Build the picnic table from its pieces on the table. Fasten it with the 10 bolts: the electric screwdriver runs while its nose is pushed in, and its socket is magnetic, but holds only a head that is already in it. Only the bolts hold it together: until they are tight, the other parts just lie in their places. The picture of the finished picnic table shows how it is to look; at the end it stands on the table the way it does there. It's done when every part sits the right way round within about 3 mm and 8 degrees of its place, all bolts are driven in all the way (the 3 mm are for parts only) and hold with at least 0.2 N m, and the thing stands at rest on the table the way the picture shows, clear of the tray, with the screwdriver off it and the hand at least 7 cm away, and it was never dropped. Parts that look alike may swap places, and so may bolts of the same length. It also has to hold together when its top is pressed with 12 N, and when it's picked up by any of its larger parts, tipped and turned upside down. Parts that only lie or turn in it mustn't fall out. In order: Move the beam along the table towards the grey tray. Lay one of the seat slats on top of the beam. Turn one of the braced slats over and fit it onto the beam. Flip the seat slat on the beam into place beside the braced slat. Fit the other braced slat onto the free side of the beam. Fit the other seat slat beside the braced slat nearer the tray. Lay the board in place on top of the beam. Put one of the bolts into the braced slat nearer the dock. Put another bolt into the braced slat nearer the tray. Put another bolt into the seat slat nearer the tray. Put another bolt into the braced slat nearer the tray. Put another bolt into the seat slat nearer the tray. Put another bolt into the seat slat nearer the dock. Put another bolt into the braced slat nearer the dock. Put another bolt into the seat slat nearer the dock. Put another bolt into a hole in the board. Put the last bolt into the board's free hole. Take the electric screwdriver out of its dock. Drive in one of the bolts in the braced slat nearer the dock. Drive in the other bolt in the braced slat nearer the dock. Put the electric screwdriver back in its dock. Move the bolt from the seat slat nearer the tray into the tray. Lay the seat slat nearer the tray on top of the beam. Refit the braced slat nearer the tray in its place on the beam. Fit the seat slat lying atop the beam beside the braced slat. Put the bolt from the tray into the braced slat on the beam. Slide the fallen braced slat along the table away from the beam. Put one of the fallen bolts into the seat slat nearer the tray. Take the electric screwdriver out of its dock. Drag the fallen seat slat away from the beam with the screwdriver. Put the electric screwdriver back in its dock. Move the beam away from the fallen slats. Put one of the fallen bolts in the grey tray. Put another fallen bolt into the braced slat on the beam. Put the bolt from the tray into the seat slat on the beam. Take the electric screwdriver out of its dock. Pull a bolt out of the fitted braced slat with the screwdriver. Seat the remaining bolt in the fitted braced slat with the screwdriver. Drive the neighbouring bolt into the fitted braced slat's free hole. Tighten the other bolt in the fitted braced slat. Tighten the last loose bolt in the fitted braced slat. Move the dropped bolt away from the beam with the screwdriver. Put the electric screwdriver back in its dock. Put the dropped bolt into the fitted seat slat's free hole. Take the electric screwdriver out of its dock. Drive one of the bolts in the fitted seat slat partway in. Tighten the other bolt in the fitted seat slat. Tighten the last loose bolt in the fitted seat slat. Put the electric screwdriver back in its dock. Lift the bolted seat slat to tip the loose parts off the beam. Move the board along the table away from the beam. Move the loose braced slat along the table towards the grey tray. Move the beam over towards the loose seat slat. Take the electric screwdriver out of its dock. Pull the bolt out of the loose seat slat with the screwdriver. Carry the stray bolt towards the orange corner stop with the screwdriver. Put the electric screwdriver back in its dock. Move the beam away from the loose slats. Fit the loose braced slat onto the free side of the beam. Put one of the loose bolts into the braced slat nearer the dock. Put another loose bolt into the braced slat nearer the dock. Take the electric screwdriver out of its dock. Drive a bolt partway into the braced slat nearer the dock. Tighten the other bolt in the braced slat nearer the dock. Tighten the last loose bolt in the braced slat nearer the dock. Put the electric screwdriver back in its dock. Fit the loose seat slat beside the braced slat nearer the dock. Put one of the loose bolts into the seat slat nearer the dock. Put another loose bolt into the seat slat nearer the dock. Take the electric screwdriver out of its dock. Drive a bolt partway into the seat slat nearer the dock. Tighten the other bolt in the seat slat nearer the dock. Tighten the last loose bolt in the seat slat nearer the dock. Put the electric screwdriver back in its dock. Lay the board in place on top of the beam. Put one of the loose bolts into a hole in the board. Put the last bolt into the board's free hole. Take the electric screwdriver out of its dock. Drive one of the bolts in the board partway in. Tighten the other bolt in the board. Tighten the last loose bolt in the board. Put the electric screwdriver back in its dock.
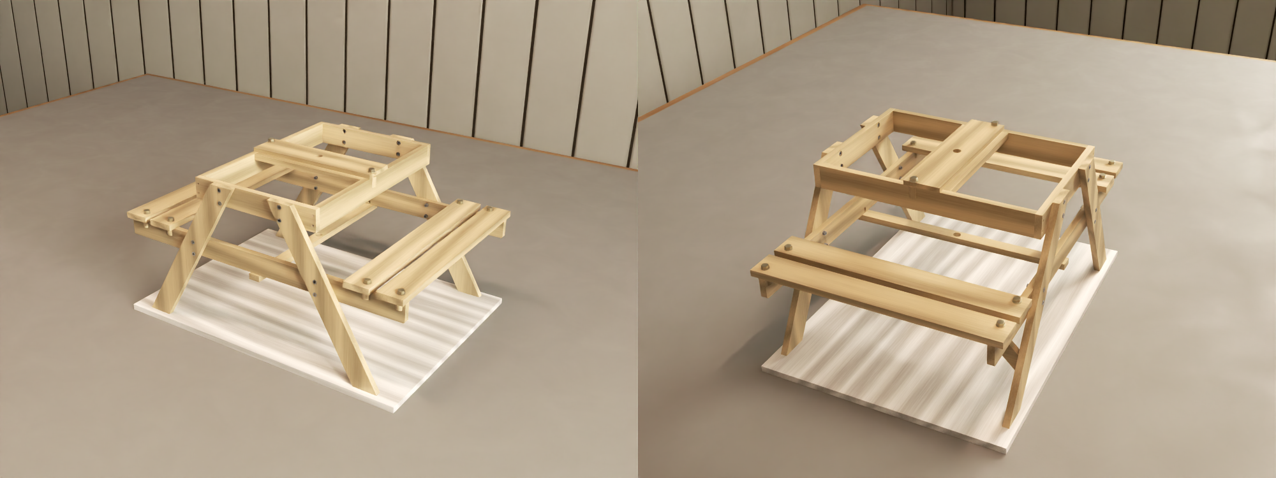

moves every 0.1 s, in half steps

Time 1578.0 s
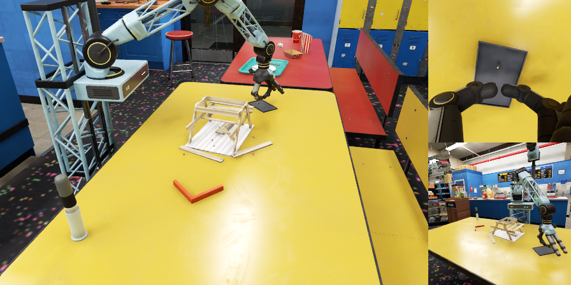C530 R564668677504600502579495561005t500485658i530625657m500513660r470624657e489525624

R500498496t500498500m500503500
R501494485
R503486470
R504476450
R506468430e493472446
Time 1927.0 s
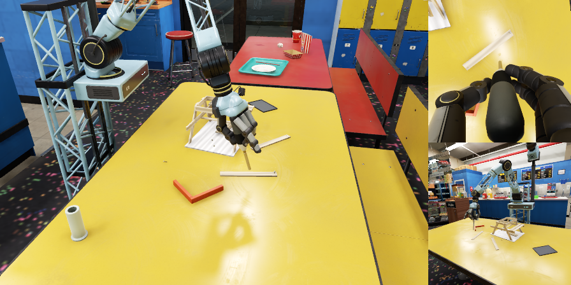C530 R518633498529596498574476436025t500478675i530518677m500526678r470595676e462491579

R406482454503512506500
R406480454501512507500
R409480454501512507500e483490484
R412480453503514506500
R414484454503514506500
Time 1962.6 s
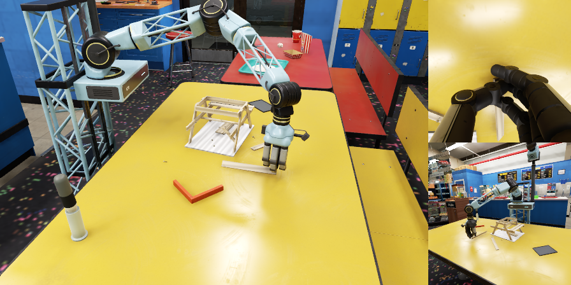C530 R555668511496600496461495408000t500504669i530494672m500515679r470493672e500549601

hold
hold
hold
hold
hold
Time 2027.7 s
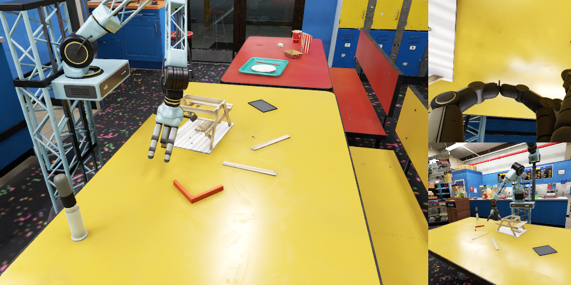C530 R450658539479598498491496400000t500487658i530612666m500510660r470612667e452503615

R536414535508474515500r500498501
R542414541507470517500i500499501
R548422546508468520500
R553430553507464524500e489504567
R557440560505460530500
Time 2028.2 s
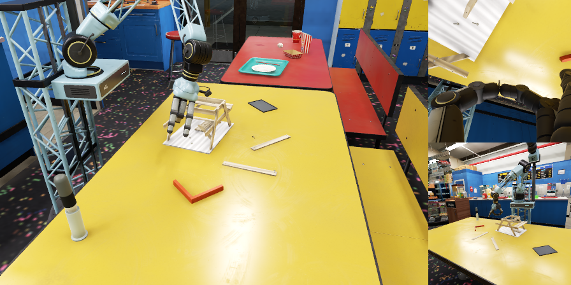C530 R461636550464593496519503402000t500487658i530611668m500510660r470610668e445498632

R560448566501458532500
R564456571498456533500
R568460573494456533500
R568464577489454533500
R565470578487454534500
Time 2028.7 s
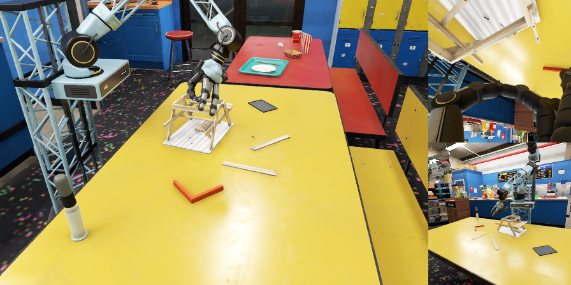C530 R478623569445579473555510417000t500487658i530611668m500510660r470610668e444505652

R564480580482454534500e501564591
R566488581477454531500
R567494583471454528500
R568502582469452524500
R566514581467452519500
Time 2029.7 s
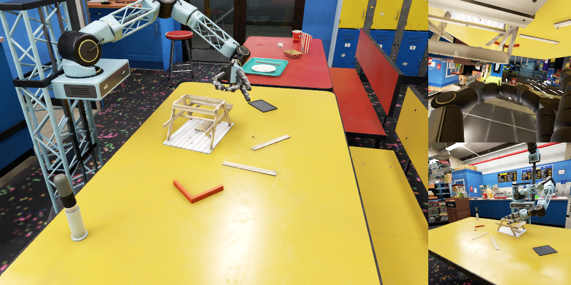C530 R511630606472527408596509474000t500487658i530611668m500510660r470610668e436550698

R525580534481476501500
R520570526487482500500
R510554515491488500500
R505536507
R501522503
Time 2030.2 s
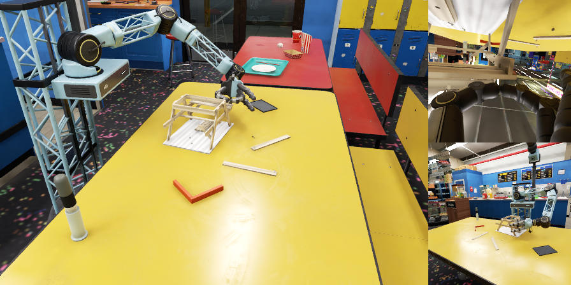C530 R515646612485516402599507486000t500487658i530611668m500510660r470610668e434569704

R502512501500498500500
hold
hold
hold
hold
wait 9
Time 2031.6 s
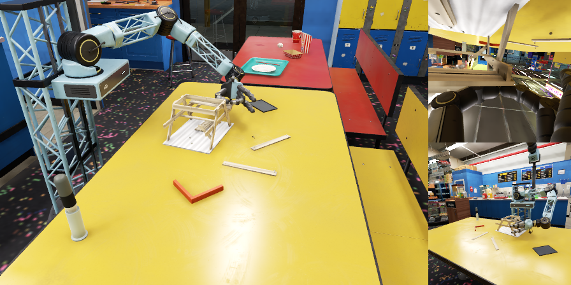C530 R516647612486516402599507487000t500487658i530611668m500510660r470610668e434570704

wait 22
R501504498
R501506498
R501506498
hold
R500502500
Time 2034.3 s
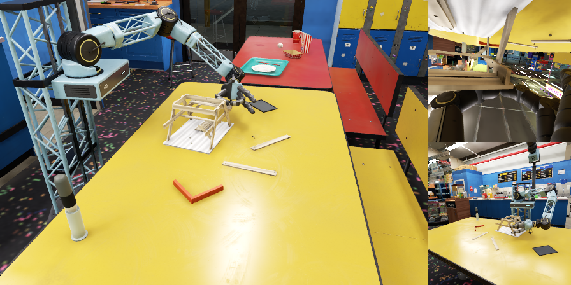C530 R516648612486516402599507487000t500487658i530611668m500510660r470610668e434571704

hold
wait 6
Rm500497499
R498502499
R498504499
hold
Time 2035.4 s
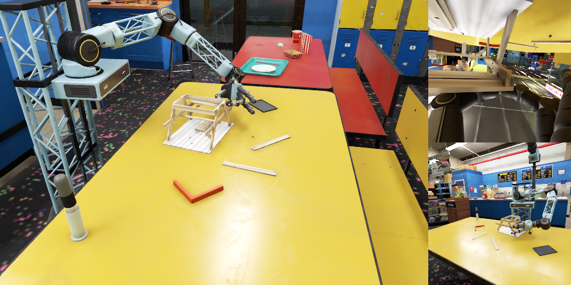C530 R516649612486516402599507487000t500487658i530611668m500510660r470610668e434571704

hold
hold
hold
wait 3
R501502498
hold
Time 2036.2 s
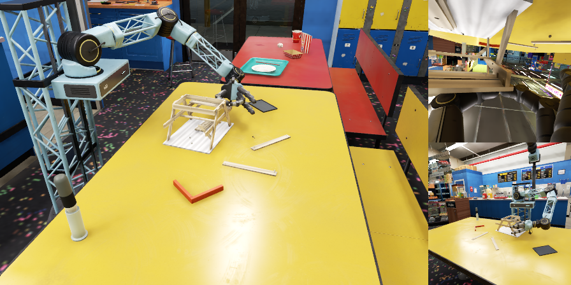C530 R516649612486516402599507487000t500487658i530611668m500510660r470610668e434571704

hold
hold
hold
hold
hold
hold
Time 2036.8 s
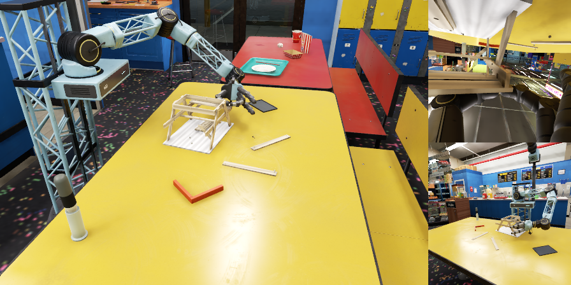C530 R516649612486516402599507487000t500487658i530611668m500510660r470610668e434571704

hold
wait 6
R500498500
R500494500
R498492499
R498490499
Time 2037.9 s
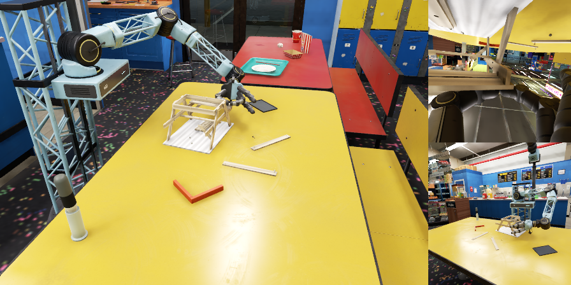C530 R516648612486516402599507487000t500487658i530611668m500510660r470610668e434571704

R503488504503500499500
R510484512507500499500
R519482524514500499500
R532484542523500494500
R542490557532498495500
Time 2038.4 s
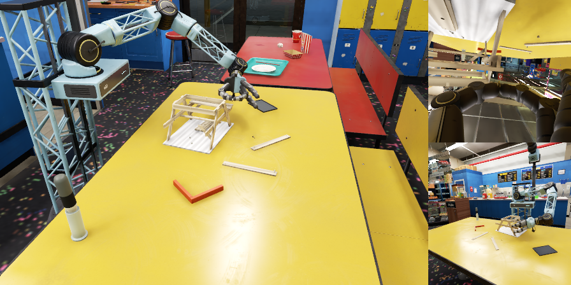C530 R521645619487529405599506488000t500487658i530611668m500510660r470610668e435562702

R554496565540498494500
R560504571542498493500
R561508573543498491500
R557514571542498493500
R556516569542498493500
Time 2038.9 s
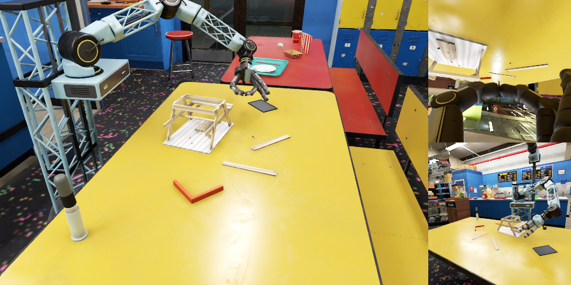C530 R537647639492562422600504492000t500487658i530611668m500510660r470610668e441548692

R554522568542498493500
R550524568542498493500
R548530567542498493500
R551534566542498493500
R553538567542498493500
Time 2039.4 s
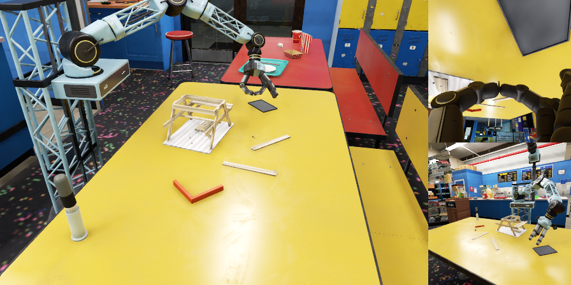C530 R551656658497587450600501495000t500487658i530611668m500510660r470610668e450543680

R552542564542498493500
R549546560540498492500
R546546554538500493500
R537544545532500495500
R527542530523500494500
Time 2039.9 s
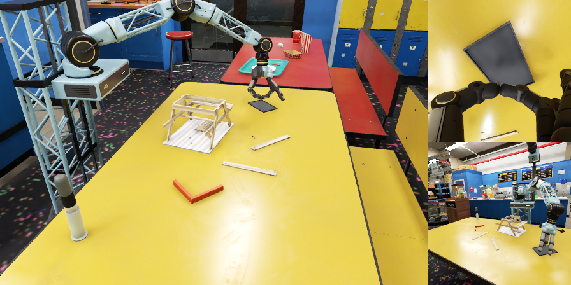C530 R563667674502598479600497495000t500487658i530611668m500510660r470610668e459548669

R515536519515498497500
R507524508
R502514501
hold
R498502499
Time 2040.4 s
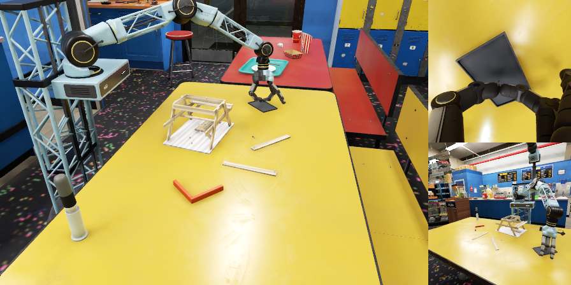C530 R564672675502599483600497496000t500487658i530611668m500510660r470610668e461551666

R501500498501500498500
hold
R500500500
hold
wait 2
R500502500t500501499m500498499
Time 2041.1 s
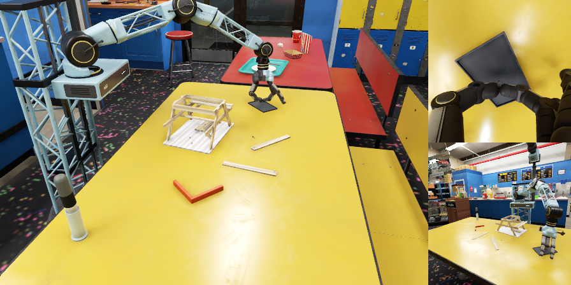C530 R564672675503599484600496496000t500487658i530611668m500510660r470610668e461550666

R500510500i500501499r500502499
R501516498i500503498m500499499r500503498
R501522498i500504497r500504498
R501520498i500504497r500504498
R498514499i500504498r500503498
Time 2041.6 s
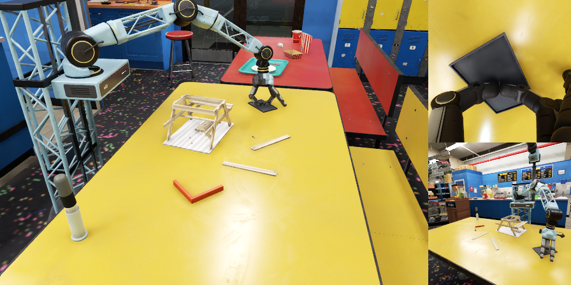C530 R564677675503599484600496496000t500487658i530615665m500510660r470616664e462554666

R498508499i500501499m500499500r500500499
Rt500501500i500498501m500499500r500501499
R500502500t500499500i500499500m500501500
Ri500498501r500504497
Rt500498500i500501500m500502500r500504497
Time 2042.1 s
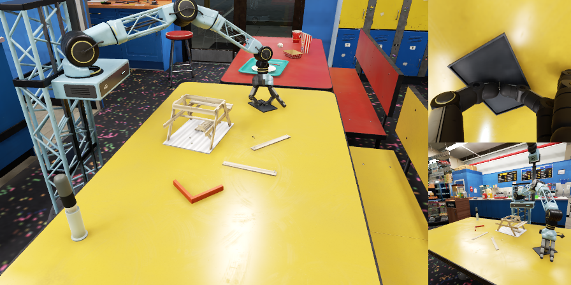C530 R565677675504599484600495496001t500487658i530614666m500511660r470614666e462554666

Rr500504497
hold
Ri500500499r500501499
R498498499
R499490497i500500499r500499501
R500480496i500500498r500498501
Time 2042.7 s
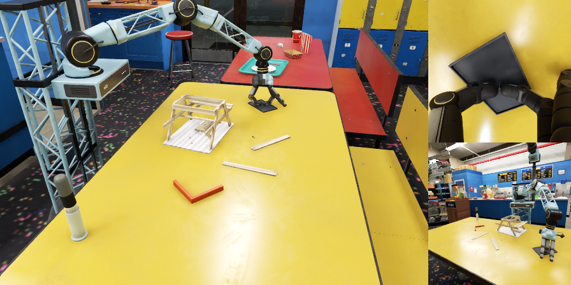C530 R564676675504599484600496496003t500486658i530612667m500512660r470616664e462553666

R500470491i500502497
R500466487i500505496m500501500r500503498
R499474486i500509493r500507494
R498486490i500508494r500508494
R500492496i500507494r500506495
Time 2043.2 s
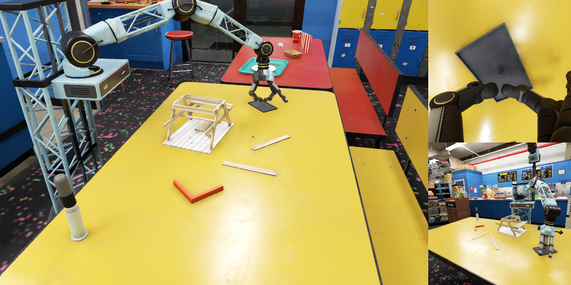C530 R564670672503599484600496496004t500486658i530619661m500513660r470620661e461548665

Ri500505496r500504496
Rr500502498
hold
R500500500
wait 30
R496496495
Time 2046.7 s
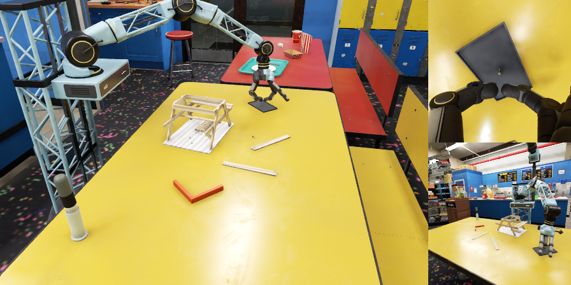C530 R564670672503599484600496496004t500485658i530624657m500513660r470625657e461548665

R488492489502502501500e491484504
R477482476
R463474462503502499500
R451462451
R442458444504502500500
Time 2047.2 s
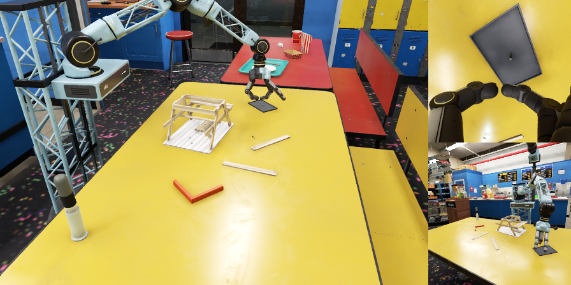C530 R556664664503599486600496494004t500485658i530624657m500513660r470625657e457534664

R438458442504502500500
R437456439504504500500
R436456438504504500500
R434456437504502502500
R434456437504502502500
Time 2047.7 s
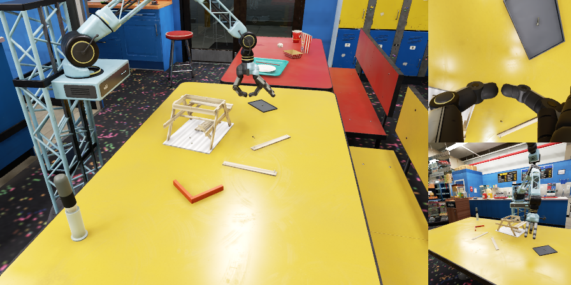C530 R539653648504599490600495492004t500485658i530624657m500513660r470625657e447511655

R436456441504504500500
R438458442504504500500
R439456440504502502500
R439456440504502502500
R439456440504504502500
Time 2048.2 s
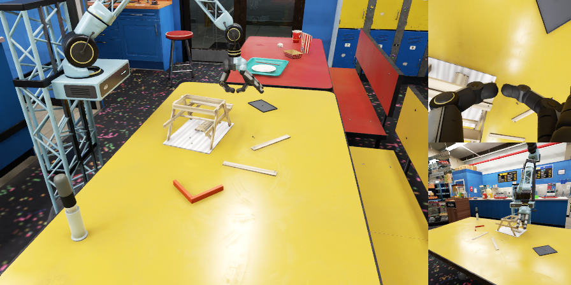C530 R522641632505600495599494489004t500485658i530624657m500513660r470625657e435492643

R439456440504504502500
R436456441504502502500e450450462
R442460444504502500500
R449466450
R463474460502502501500
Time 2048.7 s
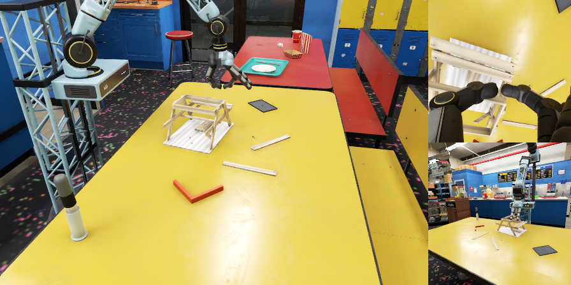C530 R506630617506600498599494487004t500485658i530624657m500513660r470625657e422479631

R474484472
R487492486501502503500
R496498495
hold
R500500500
